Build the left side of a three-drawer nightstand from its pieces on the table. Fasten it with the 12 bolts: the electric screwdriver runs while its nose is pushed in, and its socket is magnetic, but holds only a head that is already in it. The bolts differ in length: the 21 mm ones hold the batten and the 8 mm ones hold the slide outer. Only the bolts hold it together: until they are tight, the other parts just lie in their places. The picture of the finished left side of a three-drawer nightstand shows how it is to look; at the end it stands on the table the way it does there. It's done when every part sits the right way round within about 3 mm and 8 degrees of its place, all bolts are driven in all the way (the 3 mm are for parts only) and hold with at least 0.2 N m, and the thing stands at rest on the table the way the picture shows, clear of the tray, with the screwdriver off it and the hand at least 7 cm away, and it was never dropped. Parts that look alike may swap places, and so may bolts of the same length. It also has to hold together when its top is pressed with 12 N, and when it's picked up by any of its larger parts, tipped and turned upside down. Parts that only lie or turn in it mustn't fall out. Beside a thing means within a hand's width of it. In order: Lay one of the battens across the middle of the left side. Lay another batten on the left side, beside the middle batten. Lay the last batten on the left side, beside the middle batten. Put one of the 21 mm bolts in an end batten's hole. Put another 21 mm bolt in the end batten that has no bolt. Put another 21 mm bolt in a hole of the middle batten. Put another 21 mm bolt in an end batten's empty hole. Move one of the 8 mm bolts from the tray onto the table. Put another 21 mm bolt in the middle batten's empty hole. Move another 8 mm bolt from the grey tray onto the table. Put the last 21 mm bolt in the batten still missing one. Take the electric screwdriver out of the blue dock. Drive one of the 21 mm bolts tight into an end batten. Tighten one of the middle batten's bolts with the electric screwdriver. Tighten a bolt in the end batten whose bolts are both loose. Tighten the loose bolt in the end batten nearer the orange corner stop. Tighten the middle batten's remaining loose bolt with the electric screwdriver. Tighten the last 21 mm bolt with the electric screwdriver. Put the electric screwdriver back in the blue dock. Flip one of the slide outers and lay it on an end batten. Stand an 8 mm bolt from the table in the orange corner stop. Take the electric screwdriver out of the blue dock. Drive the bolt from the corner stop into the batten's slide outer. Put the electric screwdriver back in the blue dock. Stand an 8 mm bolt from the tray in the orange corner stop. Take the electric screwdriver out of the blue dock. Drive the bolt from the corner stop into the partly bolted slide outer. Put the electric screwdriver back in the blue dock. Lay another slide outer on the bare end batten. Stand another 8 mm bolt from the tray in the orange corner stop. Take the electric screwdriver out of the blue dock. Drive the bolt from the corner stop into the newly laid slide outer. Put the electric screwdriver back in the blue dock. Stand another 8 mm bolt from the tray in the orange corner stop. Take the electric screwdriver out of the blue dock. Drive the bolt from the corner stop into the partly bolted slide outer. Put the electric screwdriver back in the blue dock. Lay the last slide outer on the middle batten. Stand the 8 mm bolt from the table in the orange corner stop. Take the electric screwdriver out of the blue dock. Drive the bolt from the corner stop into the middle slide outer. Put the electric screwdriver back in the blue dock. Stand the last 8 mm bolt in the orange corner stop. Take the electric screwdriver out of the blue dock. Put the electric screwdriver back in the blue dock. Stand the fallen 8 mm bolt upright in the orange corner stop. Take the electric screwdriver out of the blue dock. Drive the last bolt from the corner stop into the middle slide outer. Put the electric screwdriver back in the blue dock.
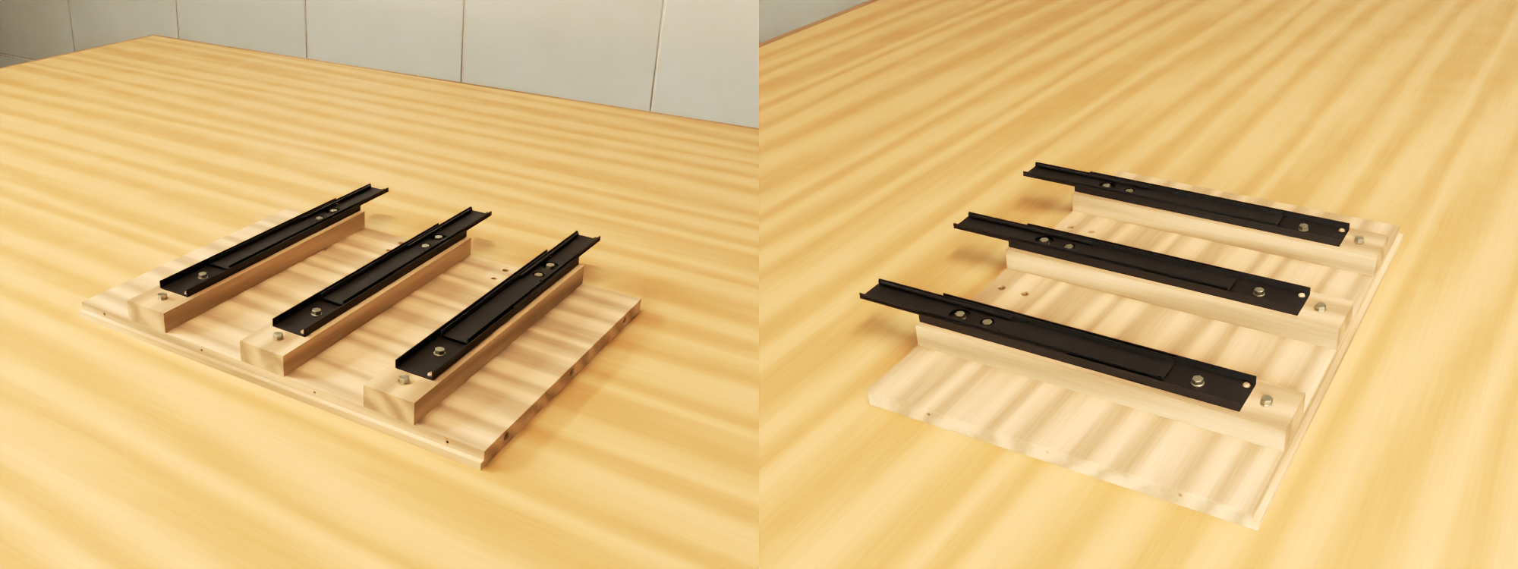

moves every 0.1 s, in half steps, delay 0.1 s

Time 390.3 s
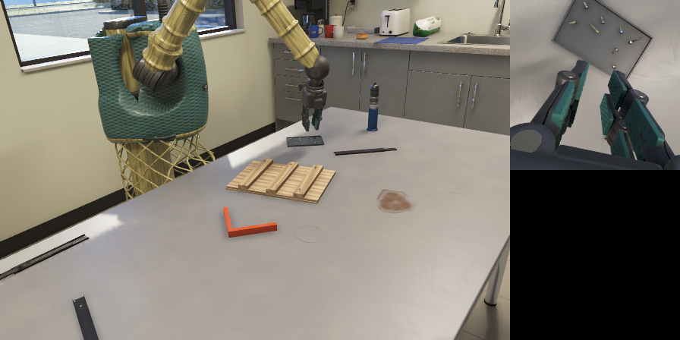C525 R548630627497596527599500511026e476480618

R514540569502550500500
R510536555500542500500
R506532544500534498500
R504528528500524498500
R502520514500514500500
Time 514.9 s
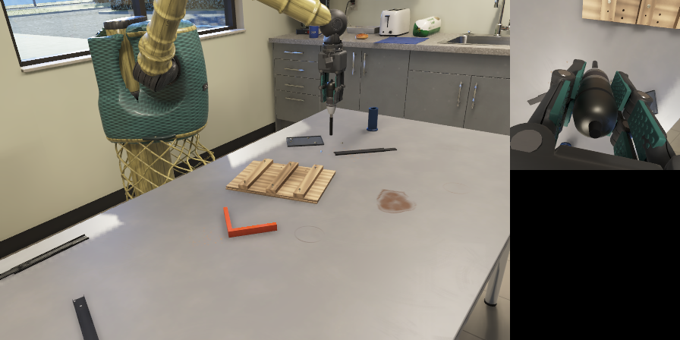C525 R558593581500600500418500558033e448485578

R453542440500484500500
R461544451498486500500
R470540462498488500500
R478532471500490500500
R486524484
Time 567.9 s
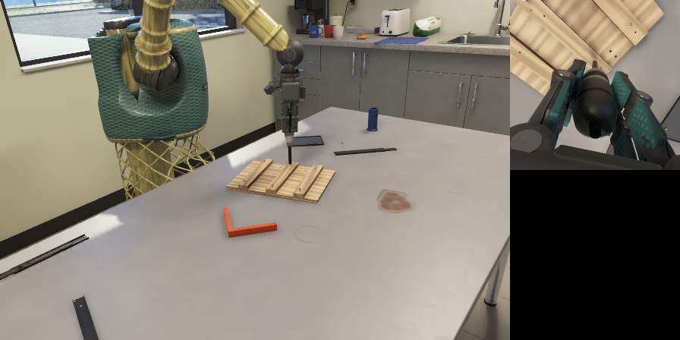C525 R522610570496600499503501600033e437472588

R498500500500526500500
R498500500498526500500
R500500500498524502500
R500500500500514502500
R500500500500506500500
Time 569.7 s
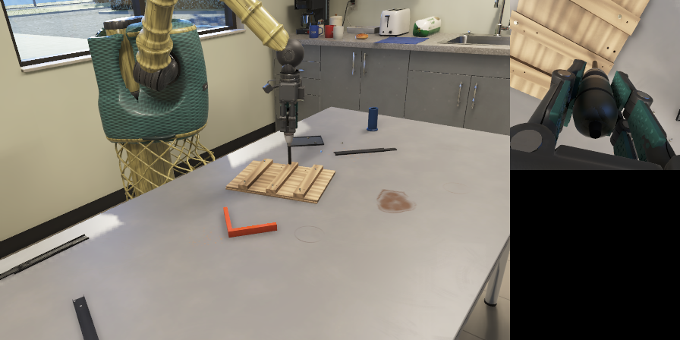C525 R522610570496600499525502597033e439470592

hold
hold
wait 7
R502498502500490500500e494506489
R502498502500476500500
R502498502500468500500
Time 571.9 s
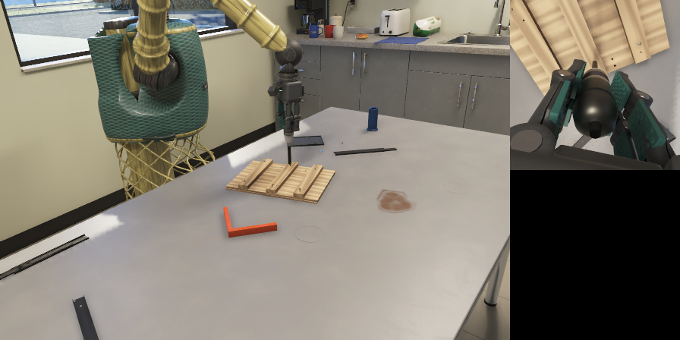C525 R521610570497600496453502588033e430476578

R502500500500466500500e486518474
R502500500500466500500
R502500500500466500500
R502500500500466500500
R502500502498466500500
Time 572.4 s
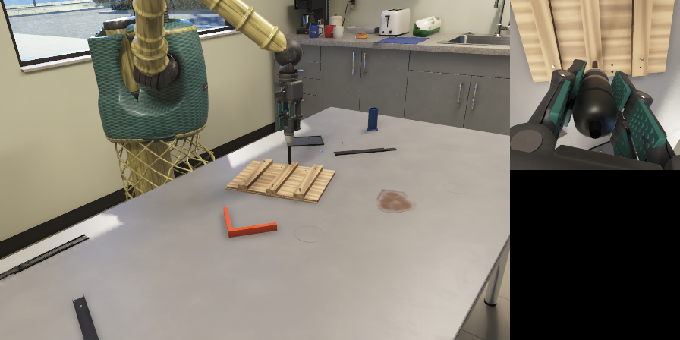C525 R522610569498600496429501571033e427480573

R502500502500476500500
R500500502500490500500
hold
hold
hold
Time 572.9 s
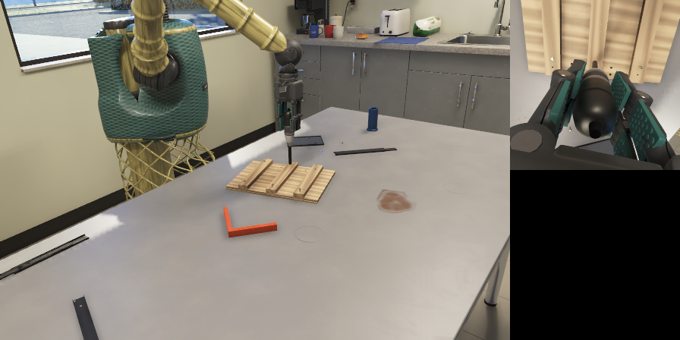C525 R522610570498600496420501560033e426482570

hold
hold
hold
hold
hold
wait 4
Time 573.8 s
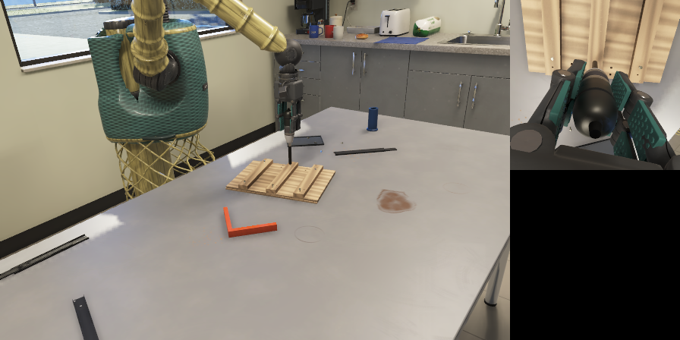C525 R522610570498600496420501560033e426482570

hold
hold
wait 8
R500500500500512500500
R498500502500526500500e506492511
R498500502500532500500
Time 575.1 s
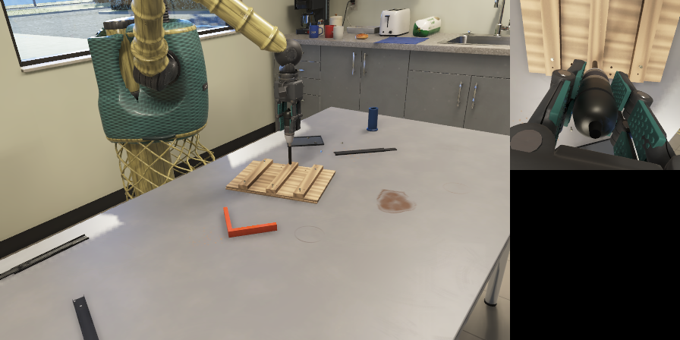C525 R522610569498600496424501565033e426481571

R498498502500534500500
R500498502500534500500
R500500502498534500500
R500498500498534500500
R500498500500534500500
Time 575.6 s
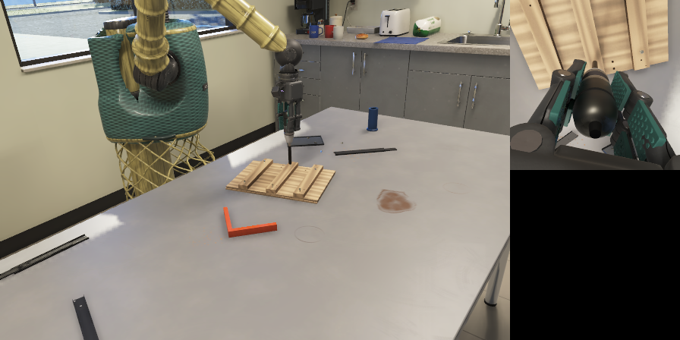C525 R522610570497600496449502586033e430477578

R500498500500534500500
R500498500500534500500e512492516
R500498502500534500500
R500498500500534500500
R500498500500534500500
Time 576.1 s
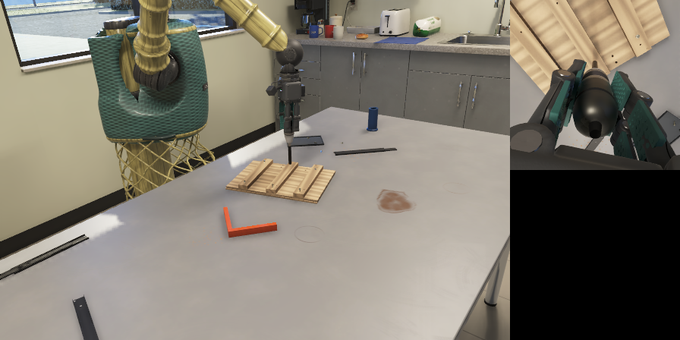C525 R522610570496600498479502598033e434474584

R500498502500532500500
R500500500500532500500
R500500500500534500500
R500500502498534500500
R500500502498532500500
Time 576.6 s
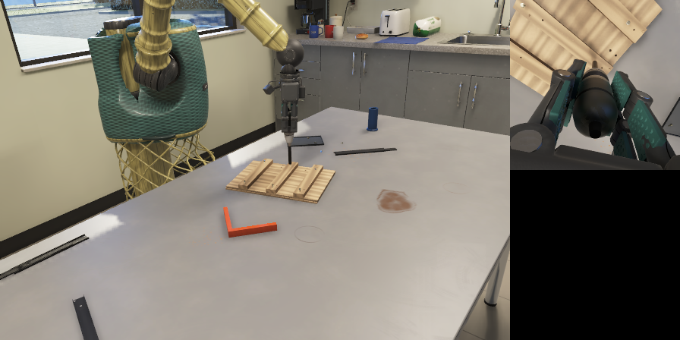C525 R522610570496600499512501599033e438471590

R500500502500522500500
hold
R500500500500502500500
hold
hold
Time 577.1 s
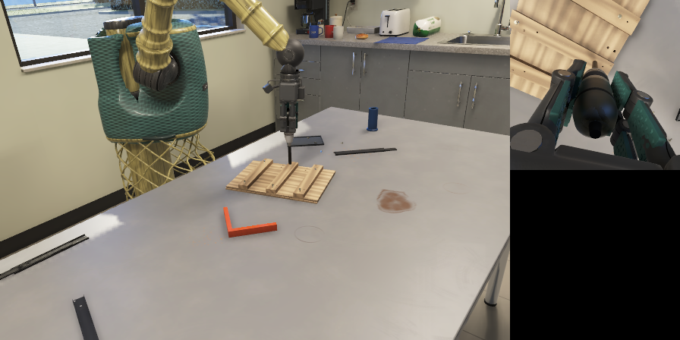C525 R522610570496600500525502597033e439470592

hold
hold
hold
hold
hold
hold
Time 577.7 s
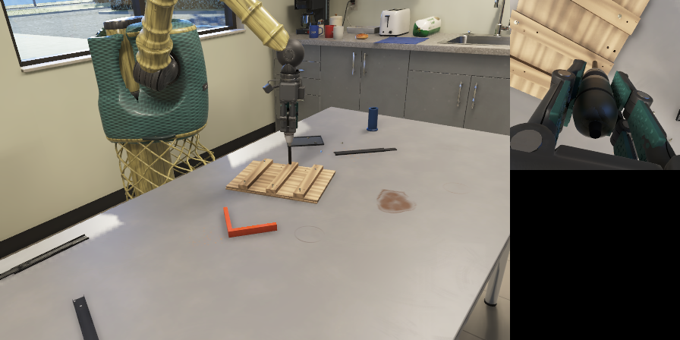C525 R522610570496600499525502597033e439470592

hold
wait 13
R500500500500498500500
R498500502500486500500
R499500504500472500500e487508480
R498500502500466500500
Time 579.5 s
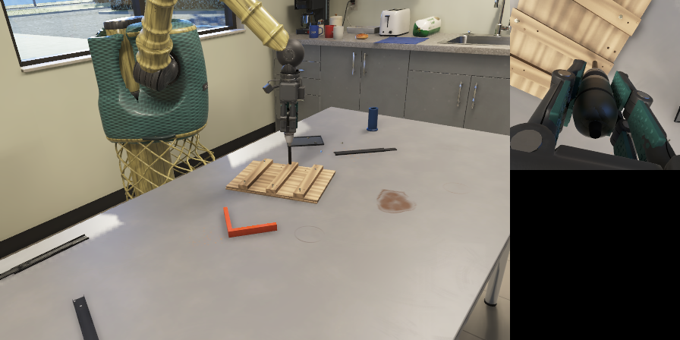C525 R522610570496600499517502598033e438471590

R498500500500466500500
R498498500500466500500
R498498500500466502500
R500498500500466502500
R502498500500466500500e484514472
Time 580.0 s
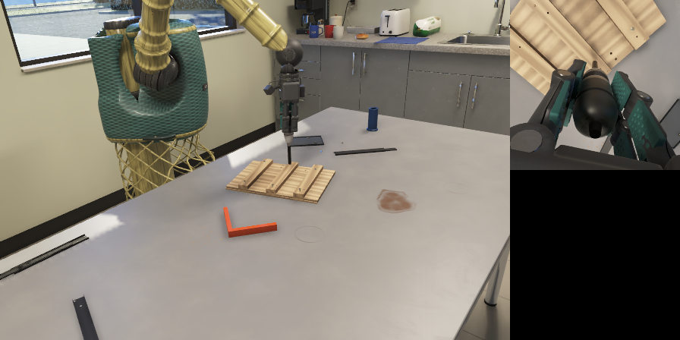C525 R521610570496600498487502599033e435473585

R502498500500466500500
R500498498500466500500
R502498500500466500500
R502498502500466500500
R502498502500466500500
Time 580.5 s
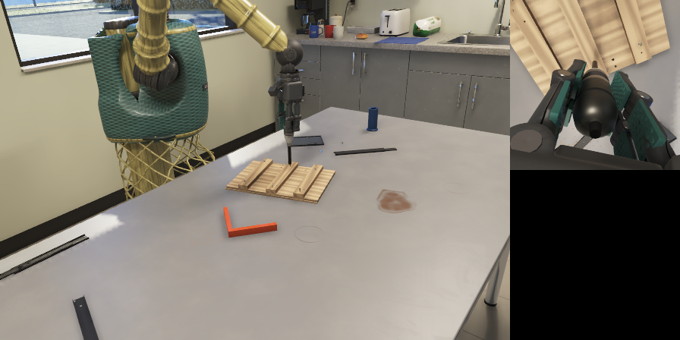C525 R522610569497600496453502588033e430477577

R503498504500468500500
R501498504500466498500
R501500504500466498500e484516474
R499500504500466500500
R500498502500468500500
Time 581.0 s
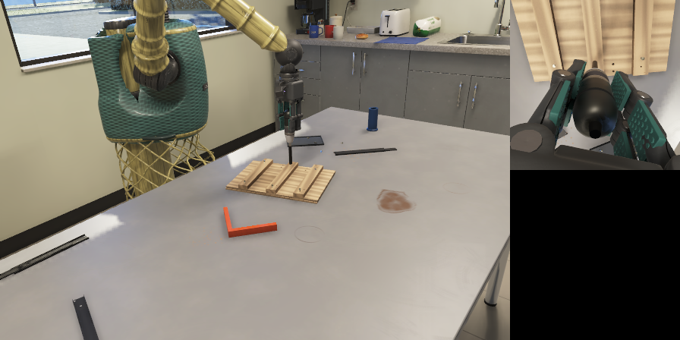C525 R522610570498600495429502571033e427480573

R500498502500482500500
hold
R500498502500500500500
hold
hold
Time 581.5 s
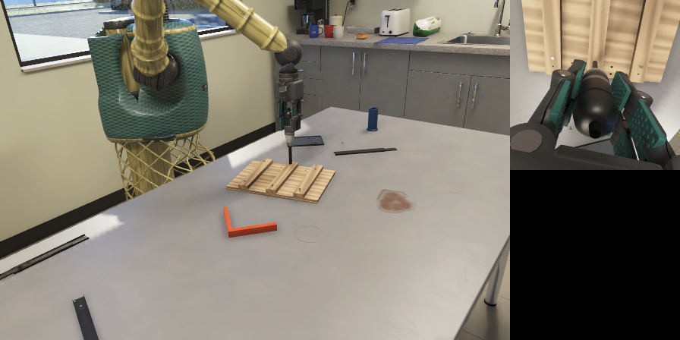C525 R522610570498600495420502560033e426482570

hold
hold
hold
hold
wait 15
R498498500500510500500
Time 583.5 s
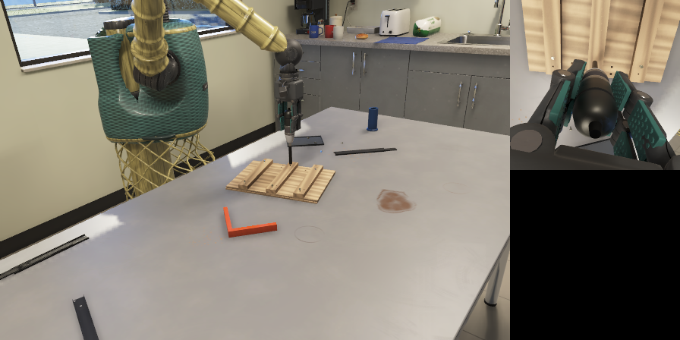C525 R522610570498600495420502560033e426482570

R496500499500524500500
R498500498500532500500
R500498498500534500500e510490517
R502500500500534500500
R500500500500534500500
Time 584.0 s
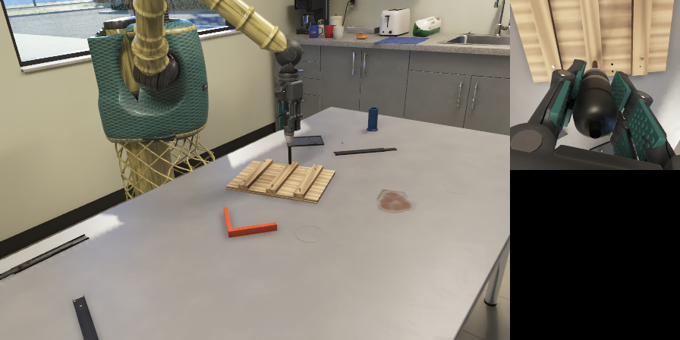C525 R522610569498600496437501578033e428479574

R500500502498534500500
R500500502498534500500
R500500502500534500500
R500500500500534500500
R500500500500534500500e513492518
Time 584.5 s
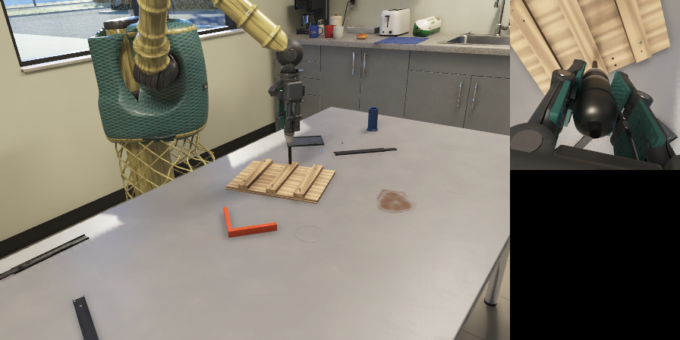C525 R522610570497600497466501594033e433475581

R498502502498532500500
R498500502498532500500
R498500502500534500500
R498502500500534500500
R498502498500534500500
